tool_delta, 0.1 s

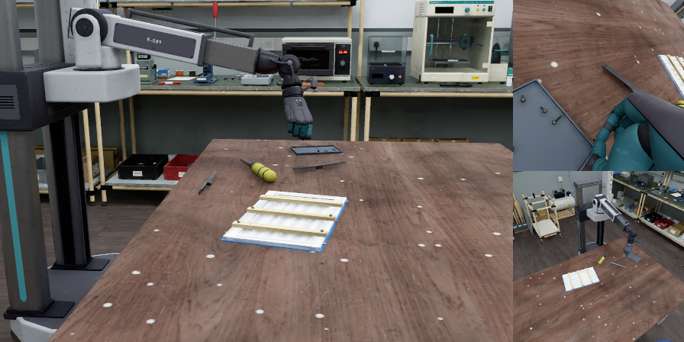R 134 364 1706, -9 97 22, 34 23 -91, 0, tips 18 43 103, 20 54 102, 7 33 72, -8 29 65, -17 31 58. Base. Camera 1165, 0 26 97, 100 0 0

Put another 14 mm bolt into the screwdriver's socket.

R486506499502498488501t500503499i500498500m500500499r499500498l500500501 B500500500
